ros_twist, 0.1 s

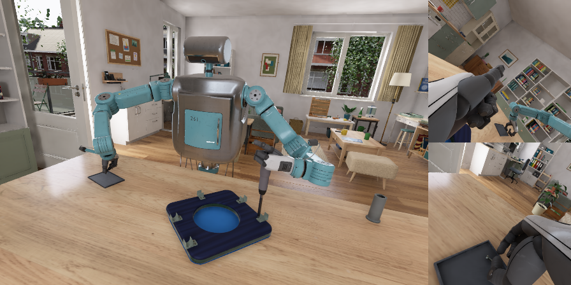R 373 -389 19, 2 -26 -97, -98 -21 3, 0, tips 18 35 107, 19 58 108, 7 43 74. L 427 289 264, -50 -86 8, -86 50 -4, 0, tips 64 -96 80, 22 -33 63, 5 -30 62. Base. Camera 1108 356 497, -91 -27 -30, -31 95 7

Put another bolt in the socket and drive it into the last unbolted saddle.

right_twist: {linear: {x: 0.000, y: 0.000, z: 0.000}, angular: {x: 0.00, y: 0.00, z: 0.00}}
right_gripper: {position: 0.000}
right_thumb: {thumb_x: 0.000, thumb_y: 0.000, thumb_z: 0.000}
right_index: {index_x: 0.000, index_y: 0.000, index_z: 0.000}
right_middle: {middle_x: 0.000, middle_y: 0.000, middle_z: 0.000}
left_twist: {linear: {x: 0.001, y: 0.007, z: -0.011}, angular: {x: 0.00, y: 0.00, z: 0.00}}
left_gripper: {position: 0.000}
left_thumb: {thumb_x: 0.000, thumb_y: 0.000, thumb_z: 0.000}
left_index: {index_x: 0.000, index_y: 0.000, index_z: 0.000}
left_middle: {middle_x: 0.000, middle_y: 0.000, middle_z: 0.000}
cmd_vel: {linear: {x: 0.000, y: 0.000}, angular: {z: 0.00}}
